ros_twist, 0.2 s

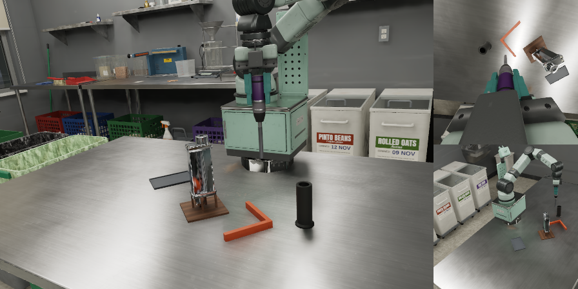R 393 156 326, 0 0 -100, 36 -93 0, 32. Camera 1164 505 480, -81 -50 -29, -50 86 -9

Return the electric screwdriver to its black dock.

twist: {linear: {x: -0.029, y: 0.212, z: -0.059}, angular: {x: 0.00, y: 0.00, z: 0.00}}
gripper: {position: 0.022}
